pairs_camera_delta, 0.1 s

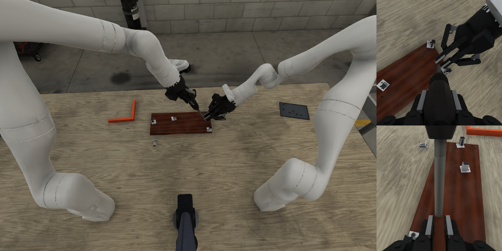R 99 -48 910, -74 50 45, -22 -81 54, 13. L 2 -108 775, 45 40 80, 79 25 -56, 28. Camera 813, 0 -55 -84

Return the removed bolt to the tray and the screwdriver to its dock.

R: grip=-13 | L: position x=+0 y=+0 z=-1 rotation rx=+0.0 ry=+0.1 rz=-0.1 grip=-28
